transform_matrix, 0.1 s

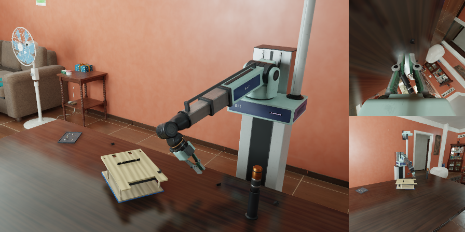R 617 -27 88, -33 55 -77, -87 13 47, 10. Base. Camera 1734 568 792, -78 -52 -35, -56 83 3
matrix: -0.359 -0.872 -0.332 0.617 -0.827 0.132 0.547 -0.027 -0.433 0.471 -0.768 0.088; gripper: 0.010
base: 0.000 0.000 0.000

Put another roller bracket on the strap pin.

matrix: -0.003 -0.914 -0.407 0.605 -0.823 -0.229 0.519 -0.008 -0.567 0.336 -0.752 0.076
